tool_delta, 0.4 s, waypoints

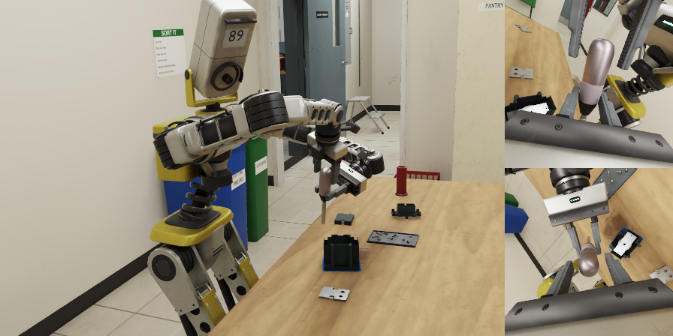R 187 404 1460, 0 91 42, 59 34 -73, 58. L 184 468 1489, -81 25 -53, -59 -34 73, 35. Base. Camera 667, -1 25 97, 100 6 0

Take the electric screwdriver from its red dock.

R499499541500500501500 L501500500500500500488 B500500500
